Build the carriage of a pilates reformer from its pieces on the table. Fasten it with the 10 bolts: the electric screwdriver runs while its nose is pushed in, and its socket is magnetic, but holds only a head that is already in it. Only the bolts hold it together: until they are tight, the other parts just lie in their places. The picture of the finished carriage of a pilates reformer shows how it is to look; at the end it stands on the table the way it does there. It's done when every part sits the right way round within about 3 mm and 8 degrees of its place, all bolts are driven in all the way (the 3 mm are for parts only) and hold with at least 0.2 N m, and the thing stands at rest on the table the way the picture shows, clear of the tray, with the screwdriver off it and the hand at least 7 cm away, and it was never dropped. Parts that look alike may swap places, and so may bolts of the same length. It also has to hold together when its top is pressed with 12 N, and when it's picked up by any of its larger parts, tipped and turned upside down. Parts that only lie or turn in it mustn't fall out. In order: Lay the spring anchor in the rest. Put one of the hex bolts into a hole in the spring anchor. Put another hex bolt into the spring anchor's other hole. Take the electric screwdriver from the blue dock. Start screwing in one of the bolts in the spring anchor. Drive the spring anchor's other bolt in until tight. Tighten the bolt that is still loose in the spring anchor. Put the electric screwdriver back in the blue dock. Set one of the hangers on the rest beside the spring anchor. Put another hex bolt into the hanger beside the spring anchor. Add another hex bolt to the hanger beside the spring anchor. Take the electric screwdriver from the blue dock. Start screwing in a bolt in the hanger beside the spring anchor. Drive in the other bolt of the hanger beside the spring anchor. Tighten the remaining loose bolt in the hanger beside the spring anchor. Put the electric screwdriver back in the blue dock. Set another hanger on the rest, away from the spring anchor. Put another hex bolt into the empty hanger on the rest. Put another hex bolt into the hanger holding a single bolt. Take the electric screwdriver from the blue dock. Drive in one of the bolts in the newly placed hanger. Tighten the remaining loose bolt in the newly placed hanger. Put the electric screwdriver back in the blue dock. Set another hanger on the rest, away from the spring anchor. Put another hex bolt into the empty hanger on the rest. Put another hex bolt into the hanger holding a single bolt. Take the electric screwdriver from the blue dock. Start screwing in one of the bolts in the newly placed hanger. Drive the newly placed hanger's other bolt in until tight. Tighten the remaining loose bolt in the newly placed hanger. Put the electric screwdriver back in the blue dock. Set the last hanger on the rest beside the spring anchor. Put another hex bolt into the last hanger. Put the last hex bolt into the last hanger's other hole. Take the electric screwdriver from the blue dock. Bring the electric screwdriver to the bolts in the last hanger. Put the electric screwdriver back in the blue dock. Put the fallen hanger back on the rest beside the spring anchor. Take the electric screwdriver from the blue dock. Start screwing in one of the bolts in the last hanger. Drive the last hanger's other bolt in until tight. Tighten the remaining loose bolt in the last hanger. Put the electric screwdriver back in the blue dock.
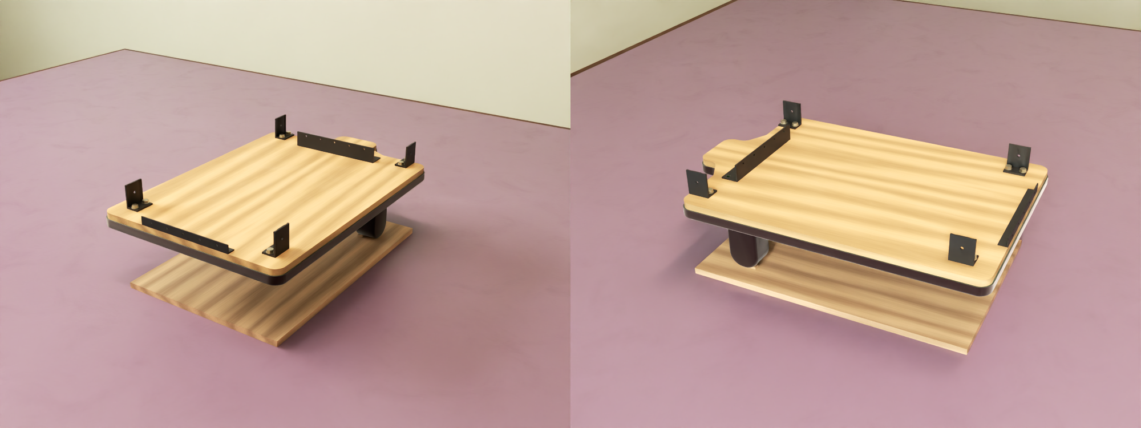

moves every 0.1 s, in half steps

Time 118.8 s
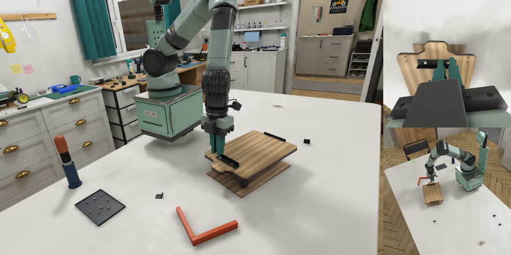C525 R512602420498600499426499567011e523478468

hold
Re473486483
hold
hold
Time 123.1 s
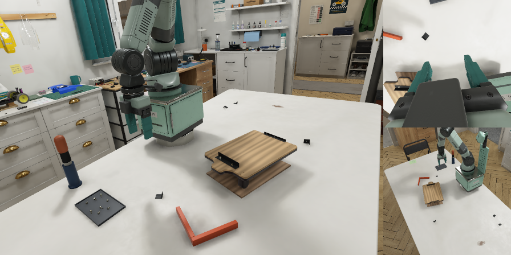C525 R450582425499600499425500566070e482458462

R387482507
R391480508
R395478510
R393478510500498500500
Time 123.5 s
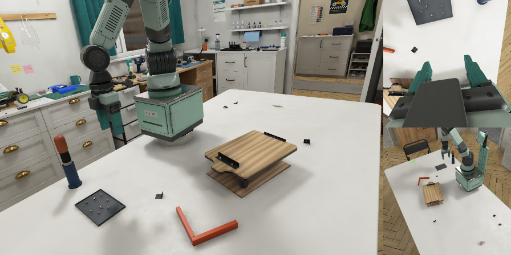C525 R424577427500600500424500565070e470457459

R391480508
R389480507
R389482509
R387484507500498500500
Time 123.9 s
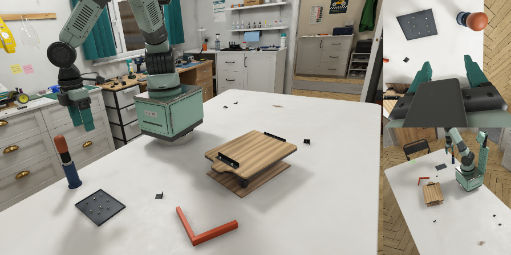C525 R401573430500600500423500564070e458460456

R389486503e443528470
R401488503
R415494504
R439502504
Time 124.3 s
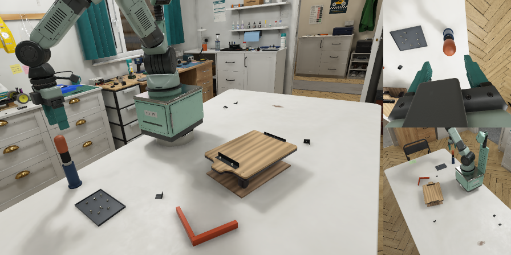C525 R381571431500600500423500564070e446465451

R459508504
R482506500
R496502500
hold
hold
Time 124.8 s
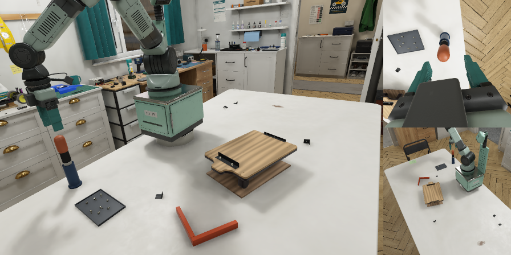C525 R377572431500600500423500564070e442467450

hold
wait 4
R500502500500498500488
R504516496
R509530495
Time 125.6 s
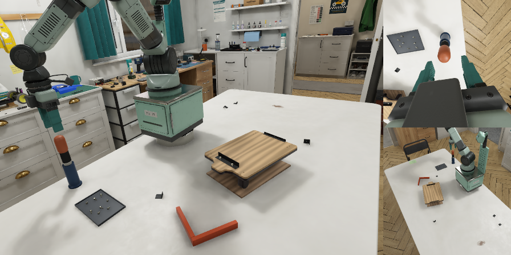C525 R378574430500600500422500563058e442467450

R511536495
R509538495
R507550495
R502560498
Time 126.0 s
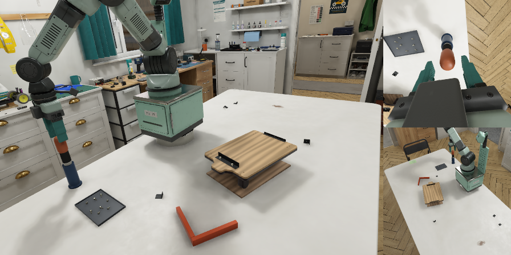C525 R380584429500600500422500563058e440471446

R500562500
R500550500
R500536500
R500524500
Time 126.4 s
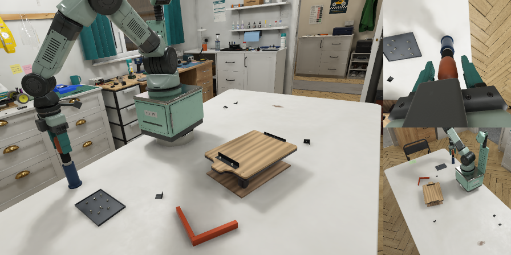C525 R379594430500600500422500563058e436476443

R500516500
R502510500500500500460
R500504500500500500460
R500500500500500500460
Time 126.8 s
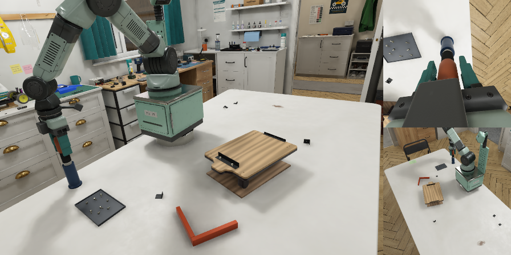C525 R380595429500600500422500563042e435478442

R500500500500500500460
R500500500500500500465
hold
hold
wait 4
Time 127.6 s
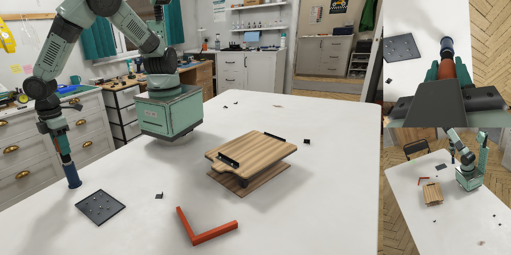C525 R379595430500600500422500563034e435478442

Re473484526
hold
hold
hold
hold
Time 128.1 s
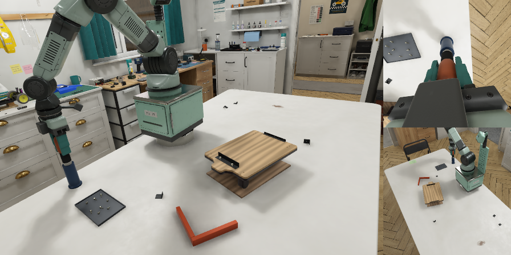C525 R379595430500600500422500563034e432476445

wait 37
R502494500
R502484500
R500464500
R498442500
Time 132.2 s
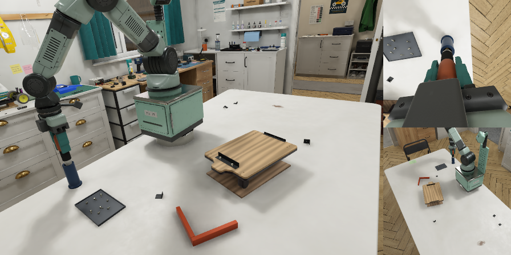C525 R380592430500600500422500563034e433474447

R498422500
R498412498
R498412498
R500418498
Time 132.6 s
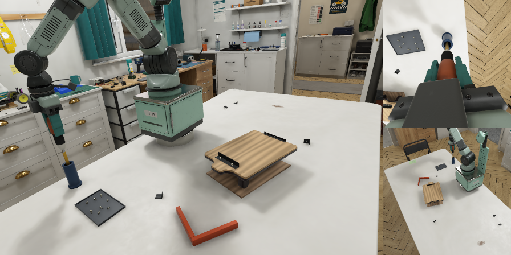C525 R380577429500600500422500563034e439466453

R516438498500498500500
R542466498500496500500
R572484499500492500500
R595492499500490500500
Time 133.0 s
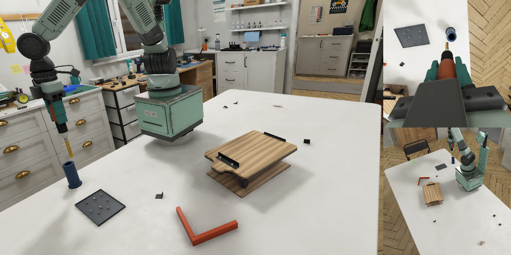C525 R388566429500600500420500561034e447459459

R607494498502488500500
R611494495502488500500
R613494493500488498500
R607496492500488498500
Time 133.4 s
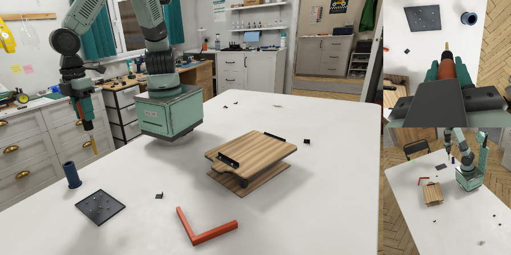C525 R408565428499600500416499554034e459453467

R607496492500488500500
R609498492500488500500
R605498494500488498500
R607498492500486498500
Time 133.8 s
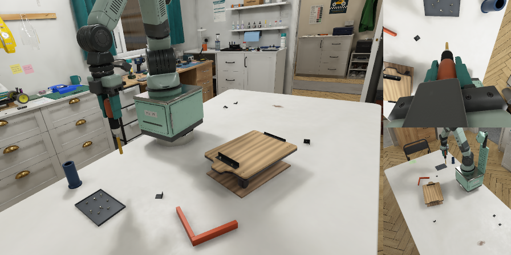C525 R433565426500600500411500546034e467450474

R609496492500488500500
R611498493500488500500
R609500492498488498500
R614500489500488498500
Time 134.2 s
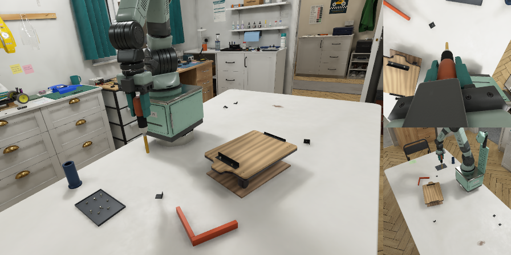C525 R454565424500600500408500539034e473449479

R611500491500488500500
R611500495500488500500
R613502497500488500500
R609502494500488498500
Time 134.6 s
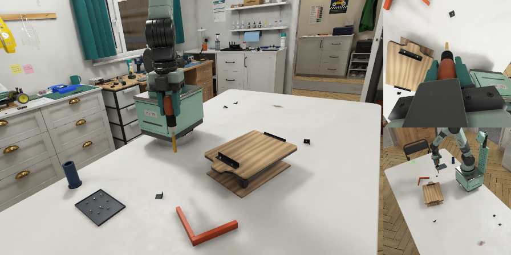C525 R480566422499600500404499529034e480449480

R605504492500488498500
R605506494500486500500
R603510496498488500500
R595512495498490500500
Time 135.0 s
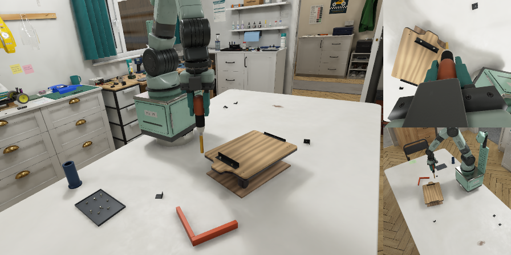C525 R502567420499600500402499521034e489452478

R577514495500492498500
R551514495500494498500
R528512497
hold
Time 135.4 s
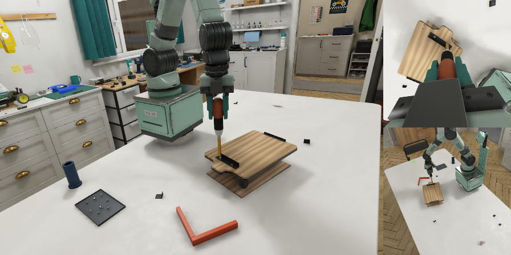C525 R514570419500600500401500516034e496455476

hold
hold
hold
hold
R500498500
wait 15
R496502502
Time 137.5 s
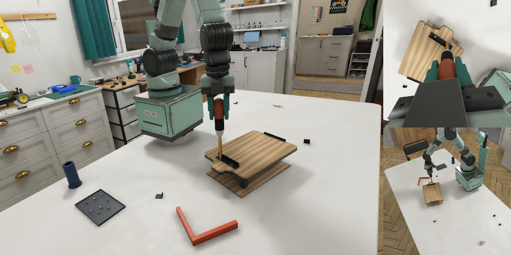C525 R514571419500600500401500516034e496456476

R487510505
R485514507
R489516505
R494514501
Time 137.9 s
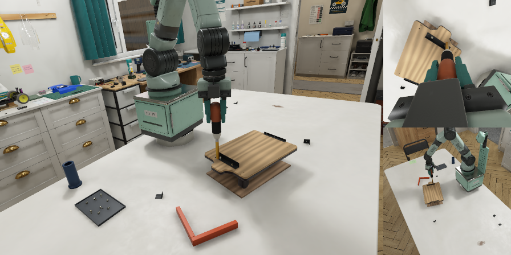C525 R512573420500600500401500516034e496456475

R498510500
R500506500
R500506500
hold
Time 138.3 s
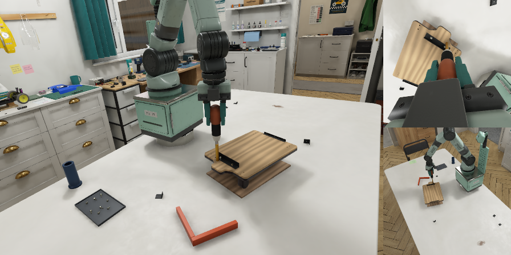C525 R512576420500600500401500516034e496457474

hold
hold
hold
hold
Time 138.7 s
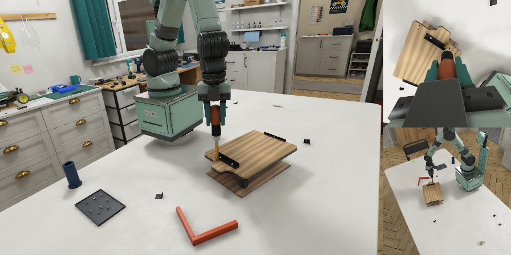C525 R512576420500600500401500516034e496457474

hold
hold
hold
R500500500
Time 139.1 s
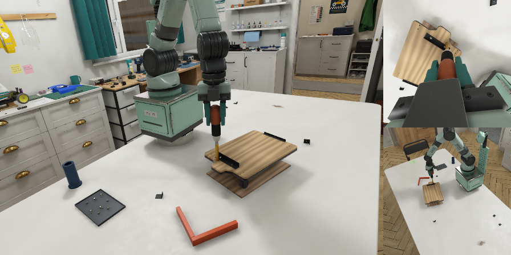C525 R512576420500600500401500516034e496457473

hold
R500502500
hold
hold
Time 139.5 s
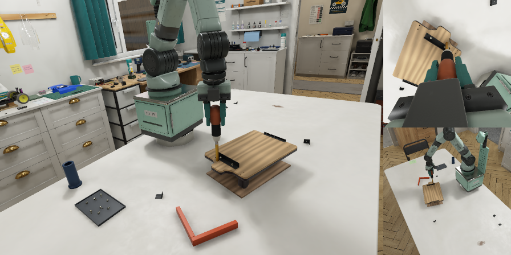C525 R512576420500600500401500516034e496457473

hold
R500500500
hold
hold
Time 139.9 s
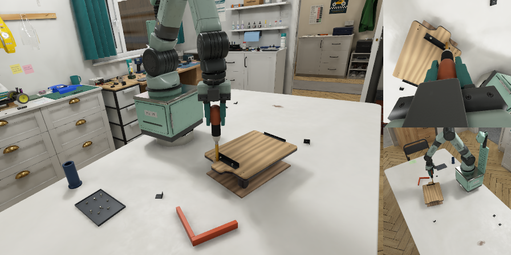C525 R512576420500600500401500516034e496457473

hold
R500496500
R500492500
R500486500
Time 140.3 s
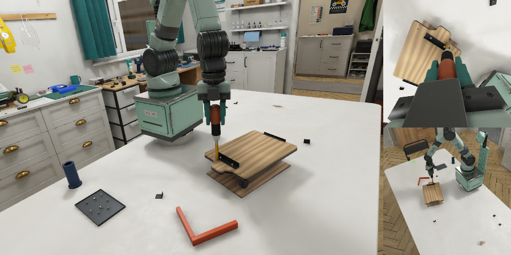C525 R512575421500600500401500516034e496456474

R500484498
R506486503
R511490507
R513494511
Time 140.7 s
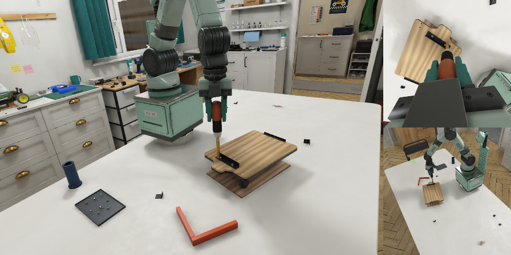C525 R513573421500600500401500516034e495455476

R511500509
R508504505
R504504502
R502502500
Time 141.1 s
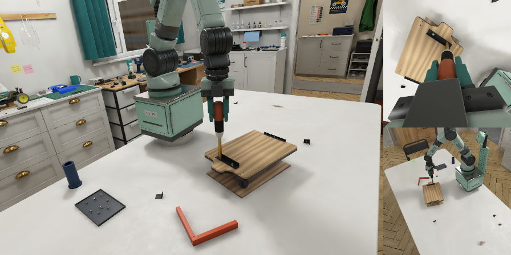C525 R514574422500600500401500516034e496456476

R500502500
R500502500
R500502500
hold
